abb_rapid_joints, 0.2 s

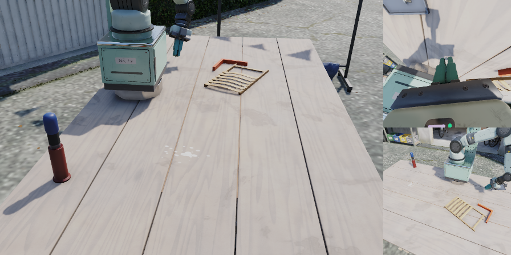R joints -86 60 -16 101 14 56 125, 108 309 64, -12 -55 -83, 87 34 -35, 6. Camera 402 -1425 634, -11 87 -48, 99 13 0
MoveAbsJ [-86.1,60.1,-16.5,100.9,14.3,55.8,125.1], vmax, fine, tool0;
g_MoveTo 6.2;

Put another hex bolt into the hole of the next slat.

MoveAbsJ [-77.0,56.9,-15.2,105.8,13.0,50.4,113.2], vmax, fine, tool0;
g_MoveTo 3.6;
